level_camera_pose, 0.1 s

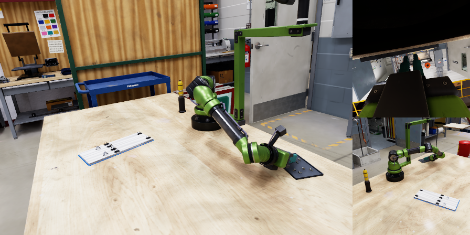R 363 441 748, 77 39 49, -54 -1 84, 13. Camera 473, -3 33 94, 100 8 0
R591610437577539549446499584013

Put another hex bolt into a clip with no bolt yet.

R591611437579534551446499584013
